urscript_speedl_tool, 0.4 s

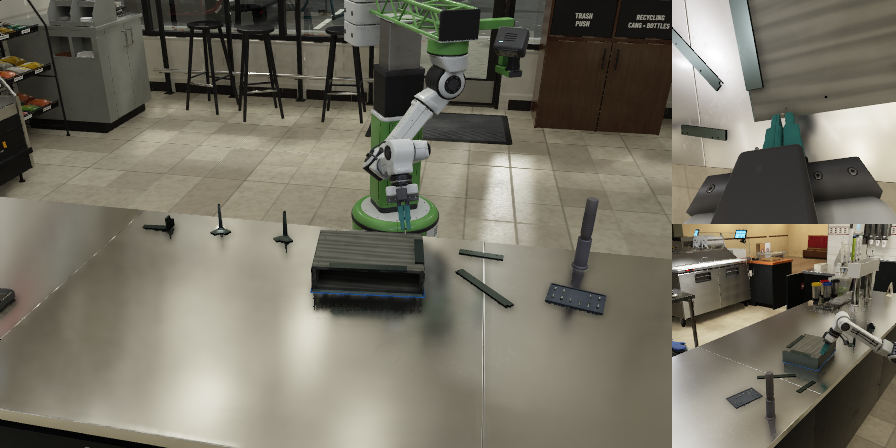R 206 867 1695, 10 91 -41, -99 15 9, 6. Base. Camera 965, 0 45 89, 100 1 0

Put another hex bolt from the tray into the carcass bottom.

speedl(in_tool([-0.002, 0.001, 0.006, 0.00, 0.00, 0.00]), a=5)
rq_move(254)
set_base([0.000, 0.000, 0.000])
